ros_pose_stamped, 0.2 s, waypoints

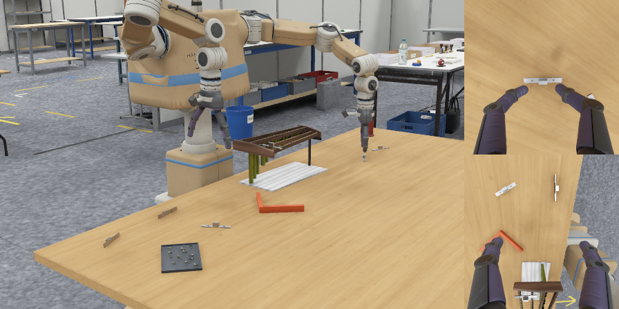R 303 -269 216, -10 0 -100, -100 -1 10, 126, tips 0 -74 146, 0 74 147. L 422 461 50, 0 0 -100, -55 83 0, 45, tips 0 31 146, 0 -31 147. Base. Camera 1456 -1509 640, -63 73 -27, 76 65 -3
right_pose: {position: {x: 0.3031, y: -0.2694, z: 0.2159}, orientation: {x: 0.708, y: -0.704, z: -0.033, w: 0.035}}
right_gripper: {position: 0.1261}
right_thumb: {thumb_x: 0.0000, thumb_y: -0.0742, thumb_z: 0.1465}
right_index: {index_x: 0.0000, index_y: 0.0735, index_z: 0.1466}
left_pose: {position: {x: 0.4217, y: 0.4613, z: 0.0504}, orientation: {x: -0.290, y: 0.957, z: 0.001, w: 0.001}}
left_gripper: {position: 0.0455}
left_thumb: {thumb_x: 0.0000, thumb_y: 0.0314, thumb_z: 0.1465}
left_index: {index_x: 0.0000, index_y: -0.0307, index_z: 0.1469}
base: {forward: 0.0000, left: 0.0000, turn_left: 0.000}

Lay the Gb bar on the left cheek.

right_pose: {position: {x: 0.3032, y: -0.2698, z: 0.2162}, orientation: {x: 0.708, y: -0.704, z: -0.033, w: 0.035}}
right_thumb: {thumb_x: 0.0000, thumb_y: -0.0741, thumb_z: 0.1465}
right_index: {index_x: 0.0000, index_y: 0.0736, index_z: 0.1466}
left_pose: {position: {x: 0.4192, y: 0.4643, z: 0.0184}, orientation: {x: -0.282, y: 0.959, z: 0.001, w: 0.000}}
left_gripper: {position: 0.0454}
left_thumb: {thumb_x: 0.0000, thumb_y: 0.0315, thumb_z: 0.1465}
left_index: {index_x: 0.0000, index_y: -0.0308, index_z: 0.1469}
base: {forward: 0.0002, left: 0.0007, turn_left: 0.000}
